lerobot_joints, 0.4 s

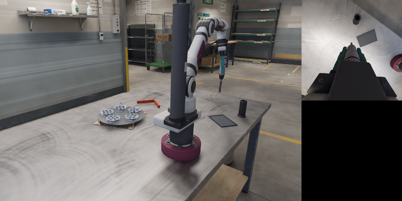R joints 81 40 54 -38 101 43, 47 -505 267, -11 -5 -99, -42 91 0, 32. Camera -425 704 510, 61 -72 -33, -77 -64 -1
{"j1.pos": 81.4, "j2.pos": 40.3, "j3.pos": 54.1, "j4.pos": -37.8, "j5.pos": 100.8, "j6.pos": 43.0, "grip.pos": 40}

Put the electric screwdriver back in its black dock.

{"j1.pos": 91.2, "j2.pos": 47.8, "j3.pos": 41.4, "j4.pos": -41.2, "j5.pos": 107.1, "j6.pos": 35.7, "grip.pos": 1}
